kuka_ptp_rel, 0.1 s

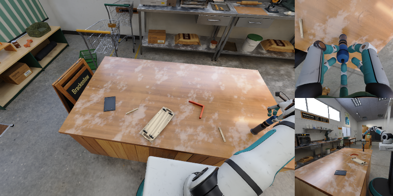R joints 49 57 58 0 66 70, 525 -527 206, 0 0 -100, -47 -88 0, 48, tips 0 -33 144, 29 -9 144, 18 25 144, -18 25 144, -29 -9 144. Torso joints 720. Base. Camera 17 194 900, 61 9 -78, 15 -99 0

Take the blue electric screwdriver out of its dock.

PTP_REL {A1 -0.03, A2 1.21, A3 -0.23, A4 0.00, A5 -0.93, A6 0.03}
GRIP(33.3)
SET_thumb({thumb_x 0.0, thumb_y -23.6, thumb_z 10.3})
SET_index({index_x 32.0, index_y -10.4, index_z 16.7})
SET_middle({middle_x 19.4, middle_y 27.8, middle_z 16.7})
SET_ring({ring_x -19.4, ring_y 27.8, ring_z 16.6})
SET_little({little_x -32.5, little_y -10.4, little_z 16.7})
